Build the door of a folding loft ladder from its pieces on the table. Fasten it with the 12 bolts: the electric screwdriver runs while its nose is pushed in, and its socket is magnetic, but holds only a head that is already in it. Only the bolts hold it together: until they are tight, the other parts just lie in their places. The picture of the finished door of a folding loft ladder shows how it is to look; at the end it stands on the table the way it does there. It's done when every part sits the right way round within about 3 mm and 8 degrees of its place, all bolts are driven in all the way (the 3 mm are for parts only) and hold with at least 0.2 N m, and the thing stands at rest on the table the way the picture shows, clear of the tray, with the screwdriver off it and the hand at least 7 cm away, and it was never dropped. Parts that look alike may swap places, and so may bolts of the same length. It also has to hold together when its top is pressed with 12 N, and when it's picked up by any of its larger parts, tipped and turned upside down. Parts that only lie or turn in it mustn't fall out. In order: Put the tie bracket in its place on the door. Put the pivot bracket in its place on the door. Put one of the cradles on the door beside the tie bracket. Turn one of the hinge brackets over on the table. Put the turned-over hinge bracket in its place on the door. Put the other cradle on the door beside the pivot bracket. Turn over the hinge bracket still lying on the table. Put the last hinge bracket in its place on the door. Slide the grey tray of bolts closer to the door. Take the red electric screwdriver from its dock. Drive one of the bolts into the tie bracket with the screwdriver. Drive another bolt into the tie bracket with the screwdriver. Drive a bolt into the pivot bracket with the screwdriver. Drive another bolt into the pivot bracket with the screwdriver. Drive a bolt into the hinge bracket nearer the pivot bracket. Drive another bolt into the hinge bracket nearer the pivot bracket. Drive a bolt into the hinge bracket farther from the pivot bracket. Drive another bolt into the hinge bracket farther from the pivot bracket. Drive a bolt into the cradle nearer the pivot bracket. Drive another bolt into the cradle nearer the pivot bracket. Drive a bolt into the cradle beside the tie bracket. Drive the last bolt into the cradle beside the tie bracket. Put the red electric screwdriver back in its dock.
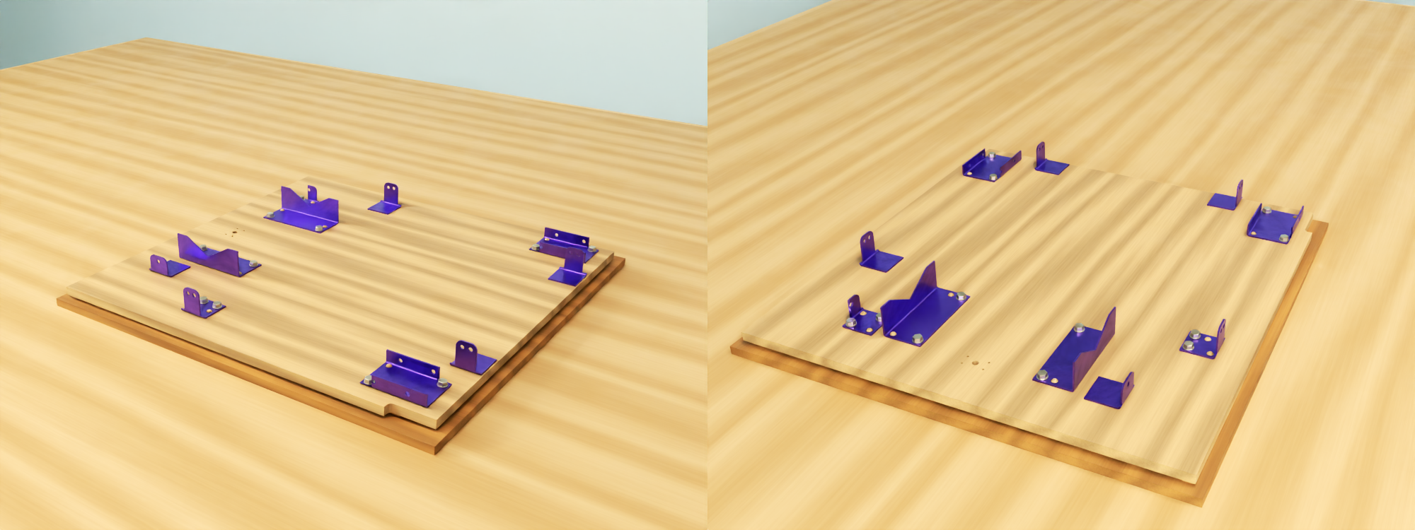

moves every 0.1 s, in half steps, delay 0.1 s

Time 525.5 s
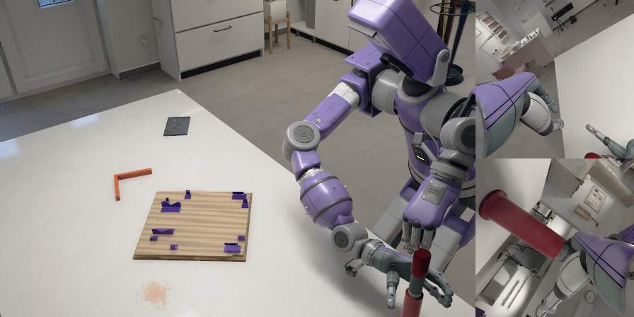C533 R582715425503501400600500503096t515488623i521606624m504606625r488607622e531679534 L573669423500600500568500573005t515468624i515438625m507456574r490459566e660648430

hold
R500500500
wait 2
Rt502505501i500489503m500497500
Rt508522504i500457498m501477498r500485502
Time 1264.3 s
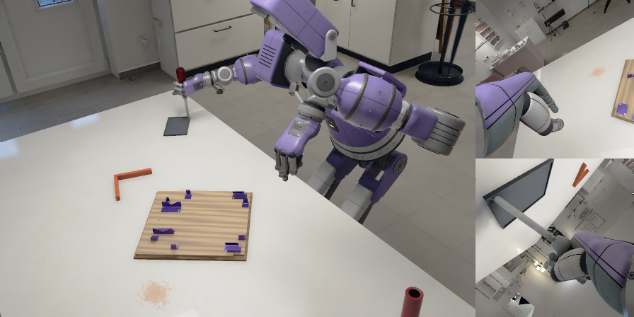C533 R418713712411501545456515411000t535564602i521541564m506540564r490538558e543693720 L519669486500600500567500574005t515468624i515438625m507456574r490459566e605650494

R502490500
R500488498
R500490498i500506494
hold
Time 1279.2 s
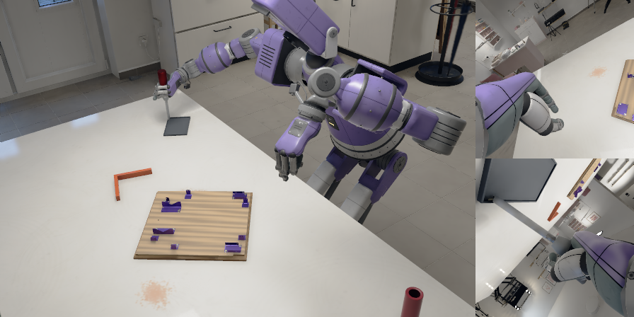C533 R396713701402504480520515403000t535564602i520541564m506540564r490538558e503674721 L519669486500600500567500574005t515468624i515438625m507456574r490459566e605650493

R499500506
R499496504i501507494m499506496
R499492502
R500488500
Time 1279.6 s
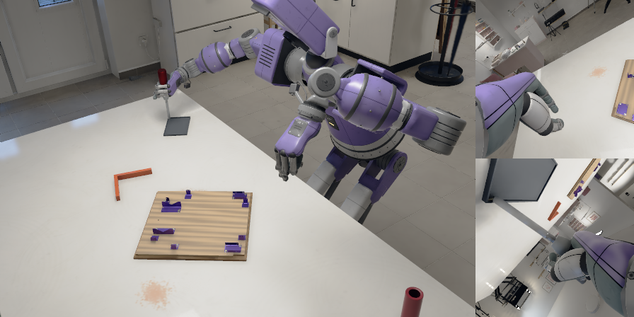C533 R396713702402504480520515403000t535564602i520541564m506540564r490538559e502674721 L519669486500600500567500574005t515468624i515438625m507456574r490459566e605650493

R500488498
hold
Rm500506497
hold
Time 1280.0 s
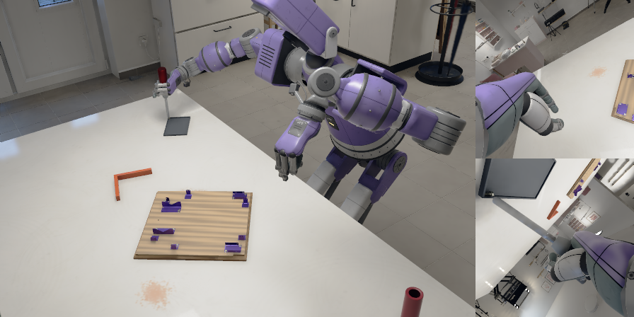C533 R396711702402503480520515403000t535564602i521541564m505540564r490538559e503674721 L519669486500600500567500574005t515468624i515438625m507456574r490459566e605650493

Rr500501498
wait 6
R502498500501500498500m501506497
hold
R500500500
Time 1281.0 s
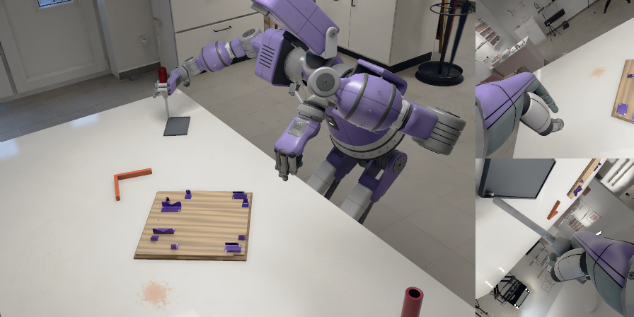C533 R396711702402503480520515403000t535564602i521541564m506540564r490538558e503674721 L519669486500600500567500574005t515468624i515438625m507456574r490459566e605650493

hold
hold
hold
Rm499506497
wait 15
Rm501506497r499501499
hold
hold
hold
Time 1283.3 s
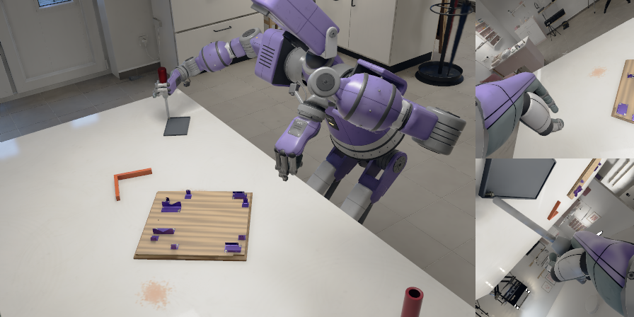C533 R396711702402503480520515403000t535564602i521541564m506540564r490538559e503674721 L519669486500600500567500574005t515468624i515438625m507456574r490459566e605650493

hold
Rr500501499
Rm499506496
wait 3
R498500499499496496500m500506497r500501498
R492500494502492491500
R490504482509484486500
R492508465518474481500
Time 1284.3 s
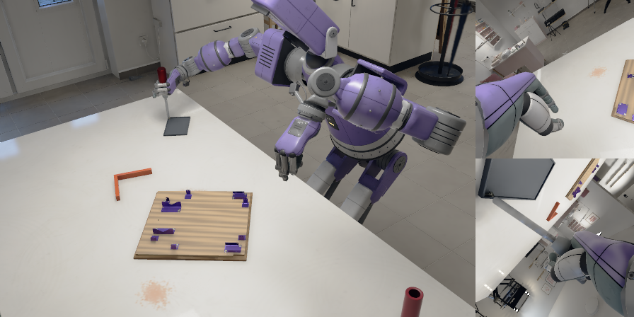C533 R395712701403505478523515404000t535564602i521541564m505540564r490538558e501673720 L519669486500600500567500574005t515468624i515438625m507456574r490459566e605650493

R498514445532466480500
R504518429545458481500
R517526422552454484500
R526534424555454489500
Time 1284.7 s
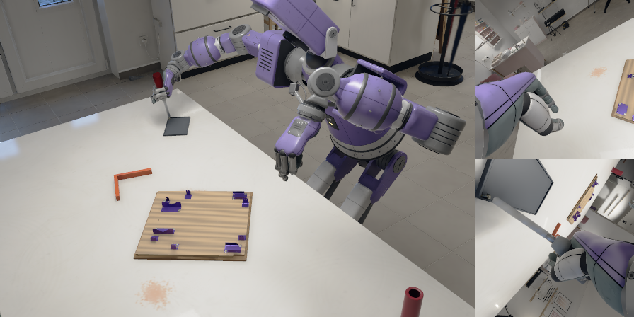C533 R395715690412524459547531417000t535564602i521541564m505540564r490538558e492668717 L519669486500600500567500574005t515468624i515438625m507456574r490459566e605650493

R536540432556454495500
R543544439557454499500
R546548450554456502500
R545548463548460505500r501501499
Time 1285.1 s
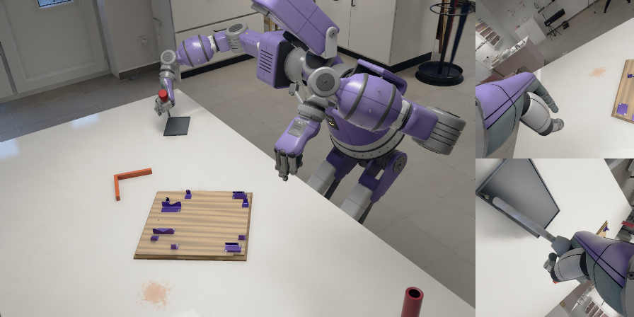C533 R403724675429546447570555455000t535564602i521541564m505540564r490538558e489666715 L519669486500600500567500574005t515468624i515438625m507456574r490459566e605650493

R539542474536468506500
R529532483526478504500
R517522492515488501500
R505512497
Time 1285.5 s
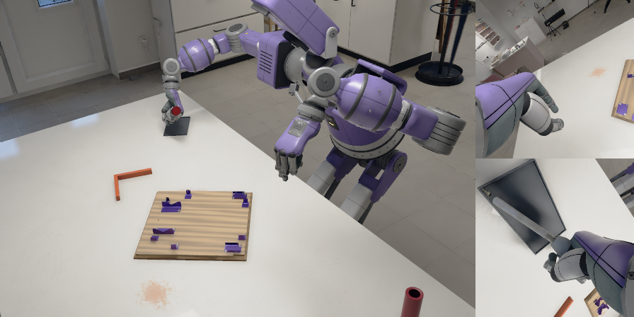C533 R411734668439558446573567489000t535564602i521541564m505540564r491538559e489666715 L519669486500600500567500574005t515468624i515438625m507456574r490459566e605650493

R502506500r499501498
Rm501506497
hold
R500498500502500500500
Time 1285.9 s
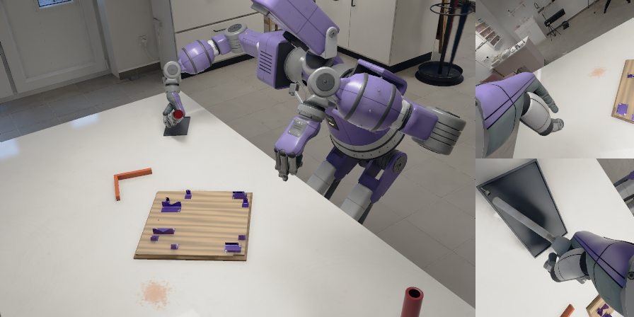C533 R412736668440559446574567492000t535564602i521541564m505540564r490538559e489666715 L519669486500600500567500574005t515468624i515438625m507456574r490459566e605650493

hold
R500498500500500500500
hold
Rm499506497
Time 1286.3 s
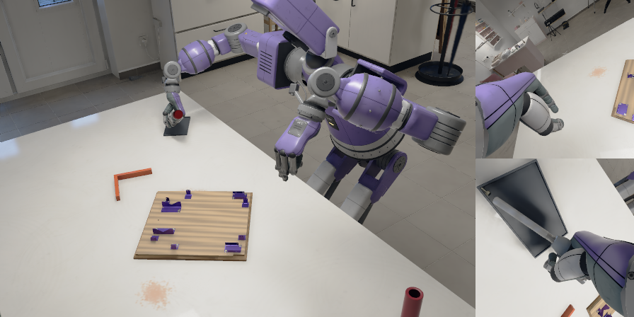C533 R412736668440559446573568492000t535564602i521541564m506540564r490538558e489666715 L519669486500600500567500574005t515468624i515438625m507456574r490459566e605650493

R500498500
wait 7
Ri500506494
hold
hold
hold
Rm501505496
hold
hold
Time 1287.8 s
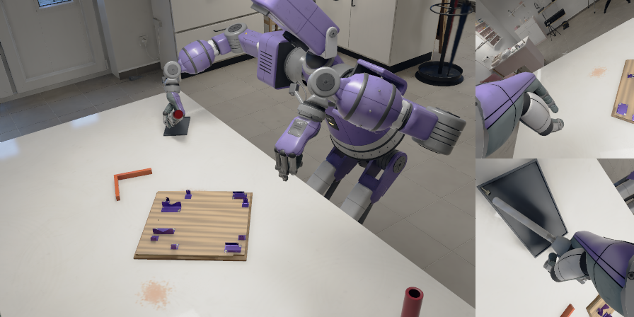C533 R412736668440559446573568492000t535564602i520541564m506540564r490538558e489666715 L519669486500600500567500574005t515468624i515438625m507456574r490459566e605650493

hold
Ri501506494
Rm500506497
Rr500500498
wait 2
R500502502502500500500
R501506504504502499500m499506497
R501510504504502499500
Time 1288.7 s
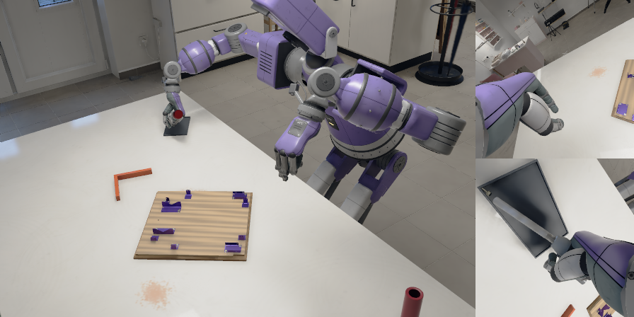C533 R412736668440559446573568492000t535564602i521541564m506540564r490537558e489666715 L519669486500600500567500574005t515468624i515438625m507456574r490459566e605650493

R499512504r500501499
R499512504502500500500
R499510502502500500500
R496506501
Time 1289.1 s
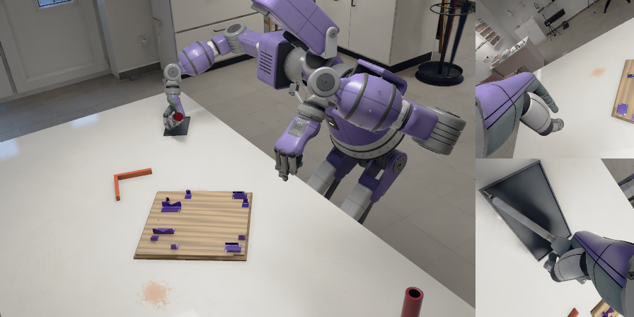C533 R411739669439560448573568493000t535564602i520541564m505540564r490537559e488666714 L519669486500600500567500574005t515468624i515438625m507456574r490459566e605650493

R496502499
R496502499
R498502500
R499500502m501506497
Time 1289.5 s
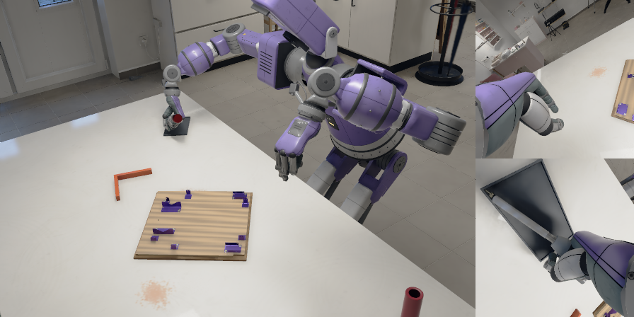C533 R411740669439560449573568493000t535564602i520541564m505540564r490538559e487666714 L519669486500600500567500574005t515468624i515438625m507456574r490459566e605650493

R499500504
R499500504497500503500
R499498504496502507500
R495492505491508516500
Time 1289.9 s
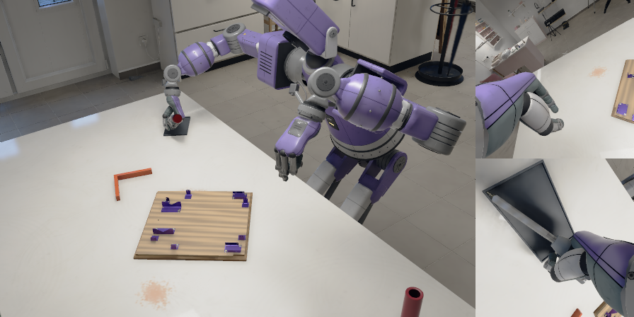C533 R410740670438559449572569492000t535564602i520541564m506540564r490538559e487666714 L519669486500600500567500574005t515468624i515438625m507456574r490459566e605650493

R493488506488514527500r501501497
R493486506485518534500e556518528
R493486506486520536500
R494486508484520537500i501507494
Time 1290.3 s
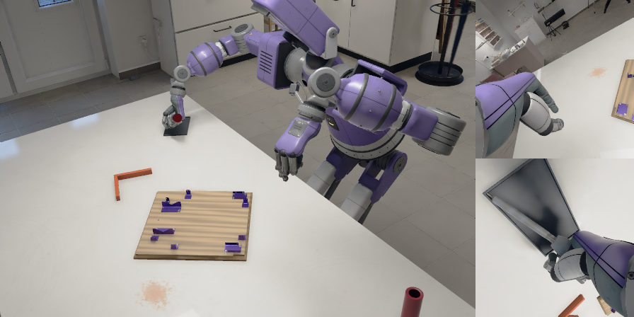C533 R408736671422542453555581480000t535564602i520541564m506540564r491538559e495668718 L519669486500600500567500574005t515468624i515438625m507456574r490459566e605650493

R496484507484520539500r500501498
R498484509484520539500m499506497
R500486510484520539500r499501498
R500484510484520537500
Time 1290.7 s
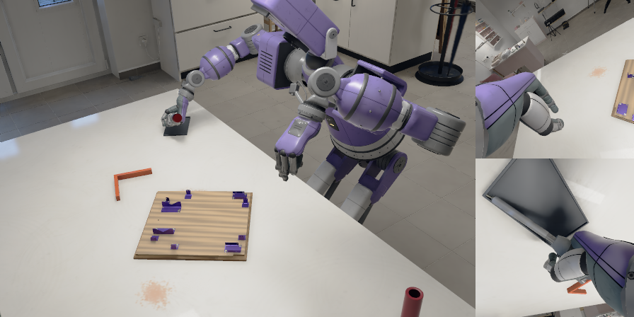C533 R407732673408513464527589464000t535564602i521541564m505540564r491538559e505671722 L519669486500600500567500574005t515468624i515438625m507456574r490459566e605650493

R500484508486520536500
R499488504488516529500
R498492500492510520500
R500494498497502507500
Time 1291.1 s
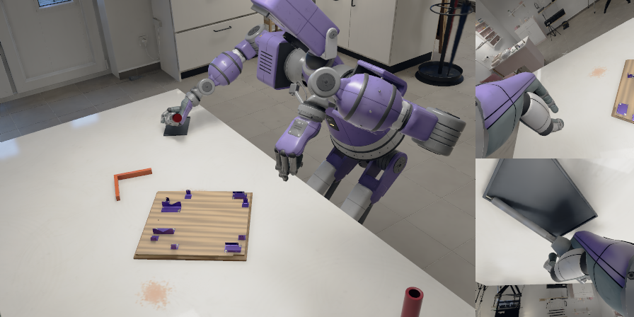C533 R406728675404488476500589454000t535564602i521541564m505540564r490538559e510672723 L519669486500600500567500574005t515468624i515438625m507456574r490459566e605650493

R503500493501494494500
R504506489507484476500
R507514488514474456500m501505497r500500497
R509520488520468444500
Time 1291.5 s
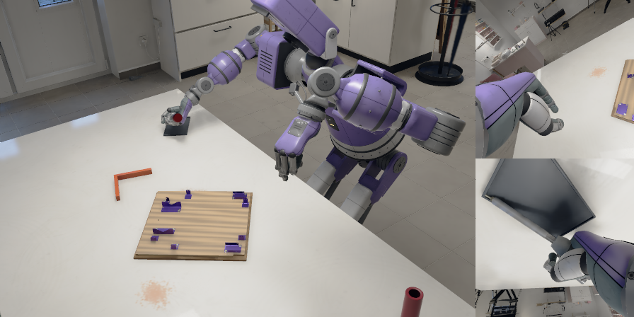C533 R407729674404498470511590458000t535564602i521541564m505540564r490538558e510672723 L519669486500600500567500574005t515468624i515438625m507456574r490459566e605650493

R507522488521466440500
R505522487521466440500i500507495
R505524487521466440500
R504520489517472449500r500501498
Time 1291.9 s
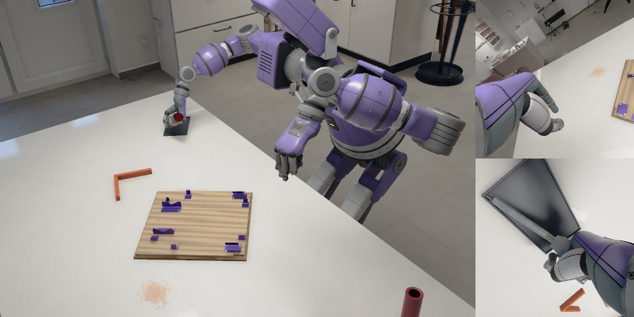C533 R409736671422541453555581480000t535564602i520541564m506540564r490537558e500669720 L519669486500600500567500574005t515468624i515438625m507456574r490459566e605650493

R502512491511482467500
R501506496504490483500
R500504500
R499500502497500503500
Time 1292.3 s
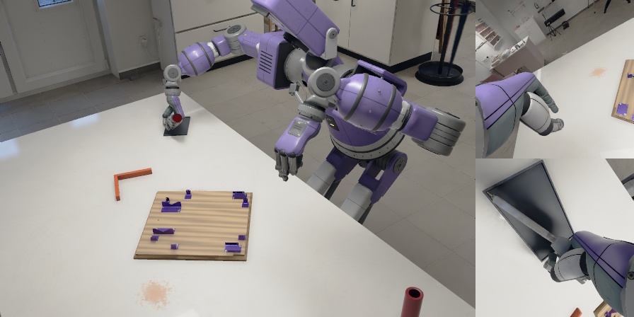C533 R410739670438560449572569493000t535564602i520541564m506540564r490538559e488667714 L519669486500600500567500574005t515468624i515438625m507456574r490459566e605650493

R495496503493508516500i501507495
R493490504489514525500m499506497
R493488506485516532500
R493486506484518537500
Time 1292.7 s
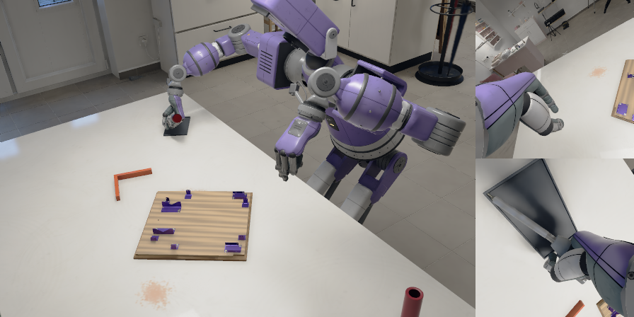C533 R409738671427549452562577485000t535564602i520541564m505540564r490538559e492668717 L519669486500600500567500574005t515468624i515438625m507456574r490459566e605650493

R495486505484518539500
R497486507484520537500
R498484509484520537500
R498484509484520539500
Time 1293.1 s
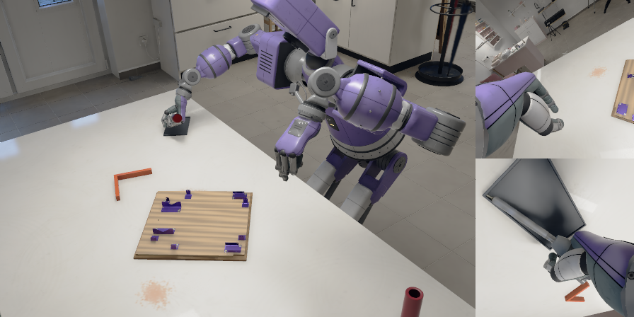C533 R407733672411522461536588469000t535564602i520541564m505540564r490538559e503670721 L519669486500600500567500574005t515468624i515438625m507456574r490459566e605650493

R498484509484518539500i501507494m501505497
R499482506483518535500
R499482504485518532500
R500484500489512523500e513512501
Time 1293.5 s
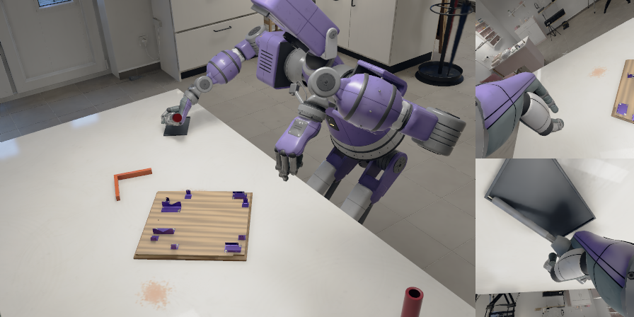C533 R406729675404494473507590457000t535564602i520541564m506540564r490538559e510673723 L519669486500600500567500574005t515468624i515438625m507456574r490459566e605650493

R503484493494506512500
R503478485
R505474478e494478499
R505470478e498482500 Le500500500
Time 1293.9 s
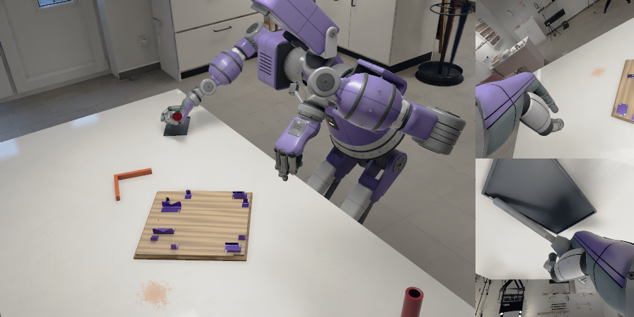C533 R407725674404486478498589454000t535564602i521541564m506540564r490538558e509669723 L519669486500600500567500574005t515468624i515438625m507456574r490459566e605650493

R508472480498498500500r500500498
R507482486m499505497
hold
hold
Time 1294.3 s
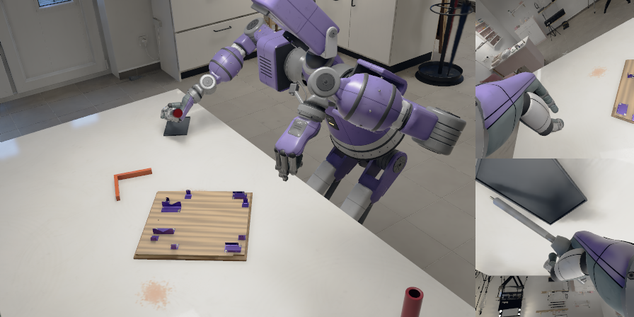C533 R408720670404485477497588453000t535564602i521541564m505540564r490537558e509665724 L519669486500600500567500574005t515468624i515438625m507456574r490459566e605650493

Rr500501498
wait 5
Rm500506498
hold
hold
hold
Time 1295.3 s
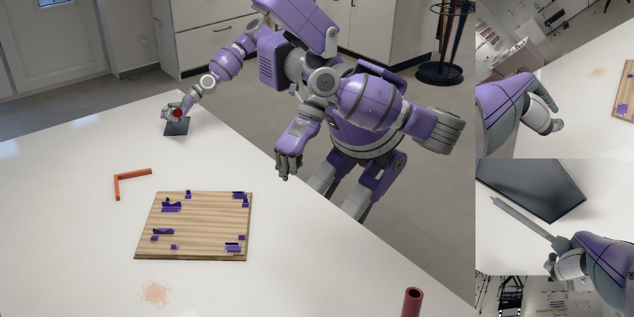C533 R408720670404485477497588453000t535564602i521541564m505540564r490537558e509665724 L519669486500600500567500574005t515468624i515438625m507456574r490459566e605650493

Rm501505497
hold
hold
hold
Ri501506494
hold
Rm499505497r500502498
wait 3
Rr499501498
Ri500507494
hold
hold
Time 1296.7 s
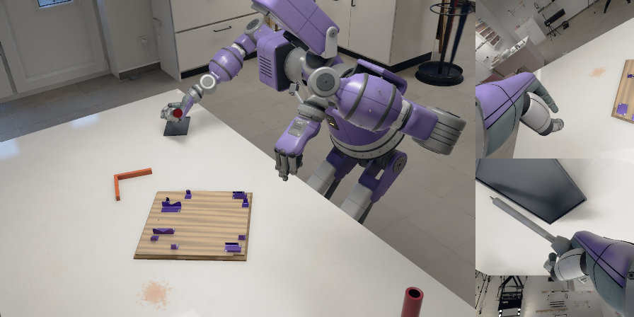C533 R408720670404485477497588453000t535564602i521541564m505540564r490538558e509665724 L519669486500600500567500574005t515468624i515438625m507456574r490459566e605650493

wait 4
Rr500501498
hold
hold
Rm501505498
hold
hold
Ri501506494
Rr501501498
hold
hold
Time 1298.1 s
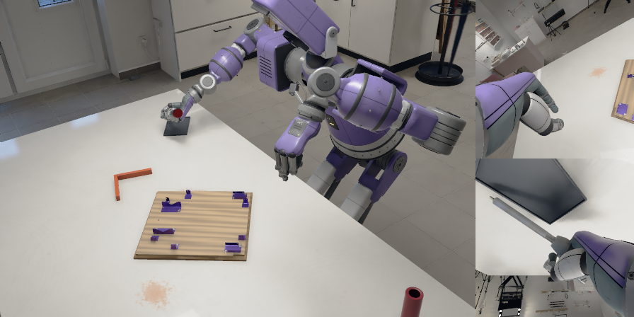C533 R408720670404485477497588453000t535564602i521541564m506540564r490538558e509665724 L519669486500600500567500574005t515468624i515438625m507456574r490459566e605650493

Rm499505497
hold
Rr499501498
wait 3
R500498498
R502492491498500499500
R503484479495496497500
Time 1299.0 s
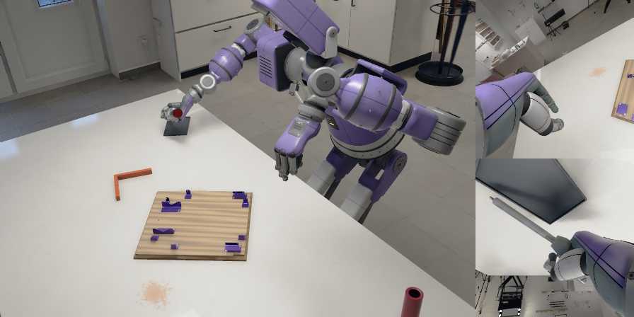C533 R408720670404485477497588453000t535564602i521541564m505540564r490538558e509665724 L519669486500600500567500574005t515468624i515438625m507456574r490459566e605650493

R509472459490492494500
R515462439486490491500e494488499
R516456418483486490500 Le500500500
R517454404479482490500
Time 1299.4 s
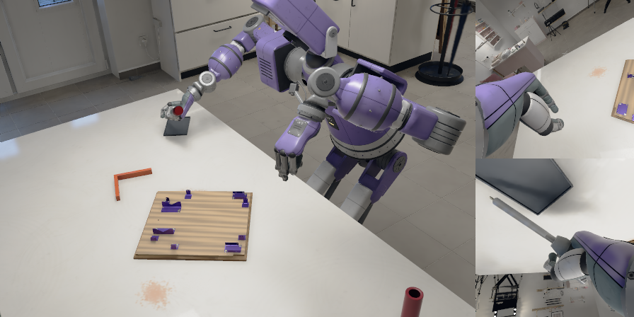C533 R410715662404487474502585448000t535564602i521541564m505540564r490538558e508663723 L519669486500600500567500574005t515468624i515438625m507456574r490459566e605649493

R517458396478482487500
R515452396478482487500r500502498
R514458392478480485500
R514462392478480485500m501505497
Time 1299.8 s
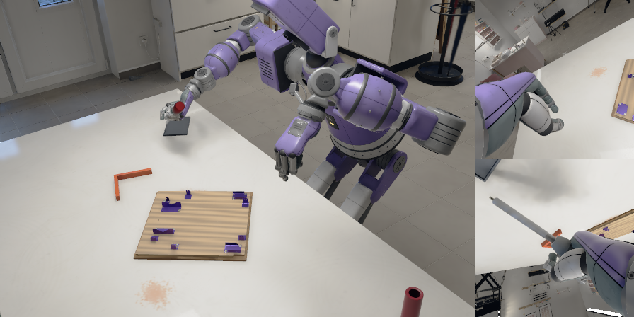C533 R413706642407489464516576437000t535564602i521541564m505540564r490538558e502662721 L519669486500600500567500574005t515468624i515438625m507456574r490459566e605650493

R510468393479480482500
R506474392481480482500
R504478386481480480500
R504484386481480480500
